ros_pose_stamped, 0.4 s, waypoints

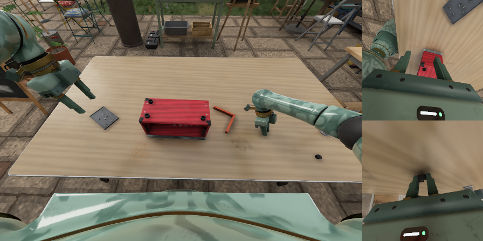R 437 -445 22, -36 -42 -83, 77 -64 0, 20. L 417 328 273, -9 -22 -97, 99 -6 -8, 60. Base. Head 0 57. Camera 141 0 587, 54 0 -84, 0 -100 0
right_pose: {position: {x: 0.4369, y: -0.4447, z: 0.0222}, orientation: {x: 0.868, y: 0.405, z: -0.262, w: 0.122}}
right_gripper: {position: 0.0201}
left_pose: {position: {x: 0.4169, y: 0.3277, z: 0.2730}, orientation: {x: 0.719, y: 0.685, z: -0.109, w: 0.047}}
left_gripper: {position: 0.0596}
base: {forward: 0.0000, left: 0.0000, turn_left: 0.000}
head: {pan: 0.001, tilt: 0.996}

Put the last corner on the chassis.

right_pose: {position: {x: 0.4340, y: -0.4468, z: 0.0271}, orientation: {x: 0.904, y: 0.424, z: -0.051, w: 0.019}}
right_gripper: {position: 0.0190}
left_pose: {position: {x: 0.4166, y: 0.3276, z: 0.2731}, orientation: {x: 0.719, y: 0.685, z: -0.109, w: 0.047}}
base: {forward: 0.0002, left: -0.0002, turn_left: 0.000}
